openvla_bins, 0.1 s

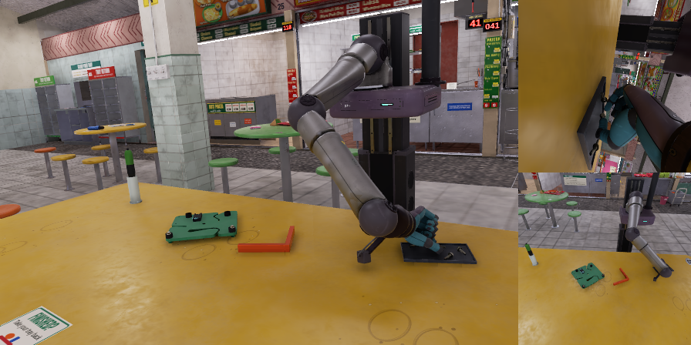R 424 171 954, 87 49 8, 9 -31 95, 7, tips 18 31 106, 18 63 108, 6 44 74, -10 40 66, -22 39 60. Base. Camera 421, -8 -97 -22

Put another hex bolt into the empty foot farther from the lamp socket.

128 129 128 128 128 128 18 128 128 128 128 128 128 128 128 128 128 128 128 128 128 128 128 128 128
